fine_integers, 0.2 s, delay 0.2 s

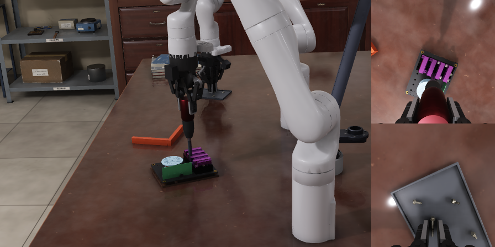R 350 -677 790, 0 0 -100, 68 73 0, 11. L 368 2 964, -1 -1 -100, -71 71 0, 38. Camera 175 1571 1524, 12 -92 -36, -99 -10 -7
34982,-67657,79021,-11560,-29177,-22,1109,36810,237,96362,11973,-28895,154,3752

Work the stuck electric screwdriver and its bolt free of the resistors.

35293,-67869,78775,-11546,-29180,-9,1409,36822,522,95263,12004,-28828,231,2775
